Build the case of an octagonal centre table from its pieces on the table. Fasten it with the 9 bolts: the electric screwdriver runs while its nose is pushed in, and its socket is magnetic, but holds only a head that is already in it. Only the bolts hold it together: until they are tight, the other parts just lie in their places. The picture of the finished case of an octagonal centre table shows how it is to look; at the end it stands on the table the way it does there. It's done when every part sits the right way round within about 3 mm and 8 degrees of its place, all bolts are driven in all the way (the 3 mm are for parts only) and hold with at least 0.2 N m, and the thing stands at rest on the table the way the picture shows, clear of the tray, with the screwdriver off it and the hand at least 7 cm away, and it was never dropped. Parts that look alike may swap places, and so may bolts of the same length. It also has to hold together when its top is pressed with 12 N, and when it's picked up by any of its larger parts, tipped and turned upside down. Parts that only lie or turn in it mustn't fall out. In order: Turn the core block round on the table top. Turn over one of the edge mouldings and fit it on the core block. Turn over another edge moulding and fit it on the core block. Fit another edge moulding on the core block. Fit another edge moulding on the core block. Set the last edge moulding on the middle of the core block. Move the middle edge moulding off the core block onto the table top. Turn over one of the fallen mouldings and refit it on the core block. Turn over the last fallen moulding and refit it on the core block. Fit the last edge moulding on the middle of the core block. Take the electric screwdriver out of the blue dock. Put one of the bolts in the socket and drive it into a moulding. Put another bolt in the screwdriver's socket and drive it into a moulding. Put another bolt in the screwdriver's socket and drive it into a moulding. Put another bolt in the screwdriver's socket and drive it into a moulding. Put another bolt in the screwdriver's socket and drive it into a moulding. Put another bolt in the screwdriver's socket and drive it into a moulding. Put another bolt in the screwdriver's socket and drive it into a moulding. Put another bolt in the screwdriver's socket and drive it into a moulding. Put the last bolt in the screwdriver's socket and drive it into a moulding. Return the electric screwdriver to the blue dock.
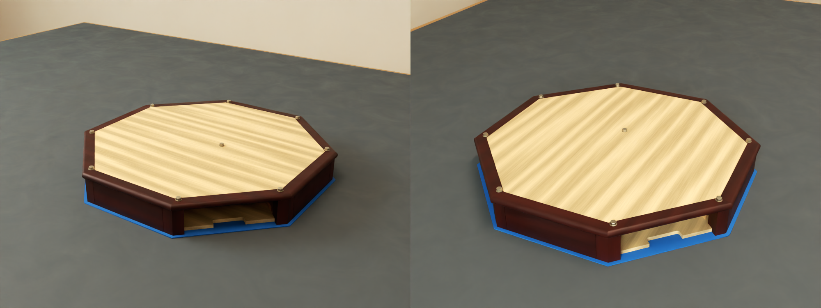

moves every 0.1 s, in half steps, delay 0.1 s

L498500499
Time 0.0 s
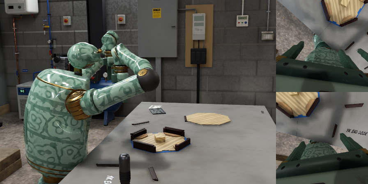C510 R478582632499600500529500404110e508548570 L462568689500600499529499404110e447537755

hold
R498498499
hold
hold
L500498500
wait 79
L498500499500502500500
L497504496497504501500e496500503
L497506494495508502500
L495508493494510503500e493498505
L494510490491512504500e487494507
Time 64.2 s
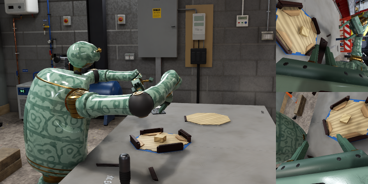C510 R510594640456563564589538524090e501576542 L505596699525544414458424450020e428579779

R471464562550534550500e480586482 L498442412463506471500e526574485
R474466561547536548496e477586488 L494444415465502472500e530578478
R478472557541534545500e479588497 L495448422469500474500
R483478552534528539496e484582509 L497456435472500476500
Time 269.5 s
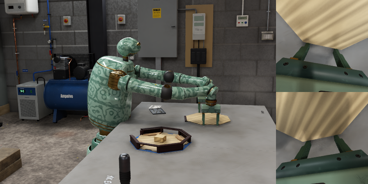C510 R609650749499600497600500491074e539593734 L616650824500600503400500509074e555589861

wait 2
Re500516509 Le496520495
R501498523 L496498478
R501496523 L495496479
R500492525 L494492478
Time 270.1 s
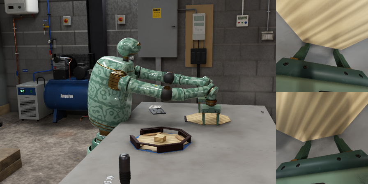C510 R609650749499600497600500491074e539595734 L616650824500600503400500509074e555591861

R500484525 L495484477
R501478523 L495476477
R501472523 L493472476
R501468523 L493470476
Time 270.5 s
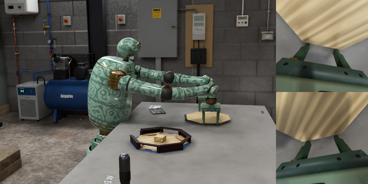C510 R609646749499600497600500491074e539594734 L616646824500600503400500509074e555590862

R499464522 L495466477
R498464524 L495462477
R499464522 L494464478
R501470523 L494472478
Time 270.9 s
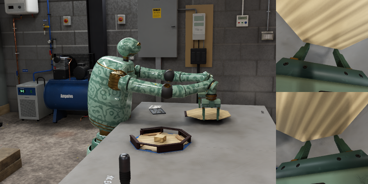C510 R609640749500600497600500491074e539591733 L616640824500600503400500509074e555587862

R501476523 L495476477
R500480521 L495480477
R499484522 L493484476
R499488522 L494490478
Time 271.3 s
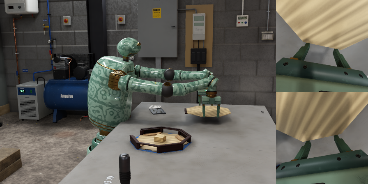C510 R609636749499600497600500491074e539589733 L616637824500600503400500509074e556585862

L494494478
hold
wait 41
B498497497
B494490491
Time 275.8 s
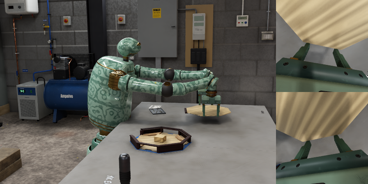C510 R609636749499600497600500491074e539589732 L616637824500600503400500509074e555585862

B488482484
B483475477
B479469471
B475463466
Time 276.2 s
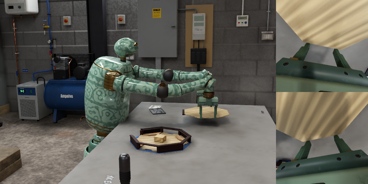C510 R598636731499600497599500486074e525589716 L609637806500600503401500514074e550585844

B472459463
R500496521 B469455459
B468454457
B468454457
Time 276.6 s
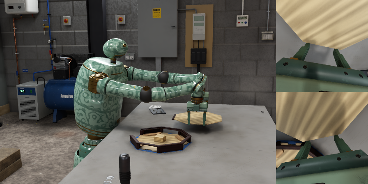C510 R572636697499600497597500474074e496589690 L592637769500600503403500526074e537585814

B469455459
B471457461
B474461464
B477466469
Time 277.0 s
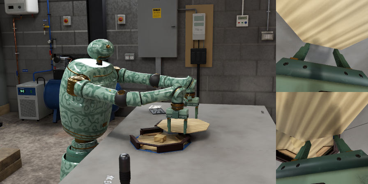C510 R537636661499600498592500461074e466589667 L566636730501600503408500539074e521585786

B481472475
B487480482
B492487488
hold
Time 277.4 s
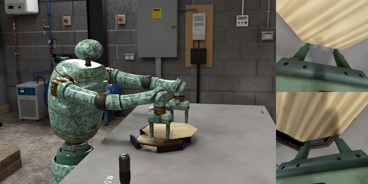C510 R521636648499600498590500456074e450589658 L554636715501600503410500544074e512585772

hold
hold
hold
hold
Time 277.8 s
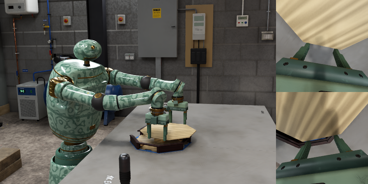C510 R520636647498600497590500456074e449589658 L554637714501600503410500544074e512585772

hold
hold
hold
hold
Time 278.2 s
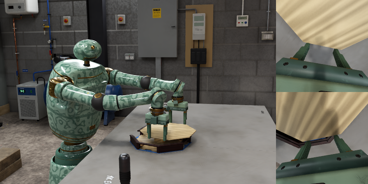C510 R520636647498600497590500456074e449589658 L554637714501600503410500544074e512585772

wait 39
R506496522
R503496520 L481496481
R498496520 L475494479
R491494520506500497500 L469494478
R484494521 L462496477494502503500
